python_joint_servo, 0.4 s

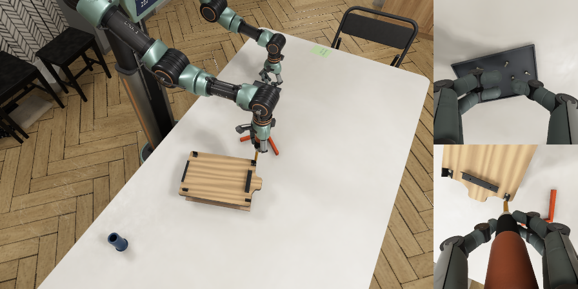R joints 43 -5 51 -2 -95 -132, 626 -181 234, -2 2 -100, -71 71 3, 19, tips 0 -18 145, 12 17 146, -12 18 146. L joints 12 7 65 7 -77 164, 469 298 48, 0 0 -100, 97 -23 0, 11, tips 0 14 130, 12 -13 131, -12 -14 130. Torso joints 900. Base. Camera 828 -720 1088, -32 45 -83, 86 52 -5
right.servo_j([0.755, -0.093, 0.886, -0.041, -1.656, -2.296])
right.gripper.move(0.019)
right.move_thumb(0.000, -0.018, 0.145)
right.move_index(0.012, 0.017, 0.146)
right.move_middle(-0.012, 0.018, 0.146)
left.servo_j([0.213, 0.123, 1.128, 0.123, -1.344, 2.858])
left.gripper.move(0.011)
left.move_thumb(0.000, 0.014, 0.130)
left.move_index(0.012, -0.013, 0.131)
left.move_middle(-0.012, -0.014, 0.130)
torso.move(0.900)
base.move(0.000, 0.000, 0.000)

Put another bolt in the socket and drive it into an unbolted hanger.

right.servo_j([0.754, -0.093, 0.891, -0.041, -1.659, -2.296])
right.gripper.move(0.004)
right.move_thumb(0.000, 0.013, 0.127)
right.move_index(0.012, -0.008, 0.134)
right.move_middle(-0.012, -0.007, 0.135)
left.servo_j([0.258, 0.117, 0.956, 0.114, -1.210, 2.830])
